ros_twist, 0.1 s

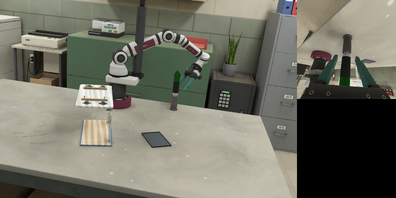R -93 363 129, 55 -45 -71, 64 77 1, 57. Camera 1778 473 669, -94 -15 -32, -19 98 9

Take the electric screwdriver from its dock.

twist: {linear: {x: 0.043, y: -0.030, z: -0.012}, angular: {x: 0.00, y: 0.00, z: 0.00}}
gripper: {position: 0.048}
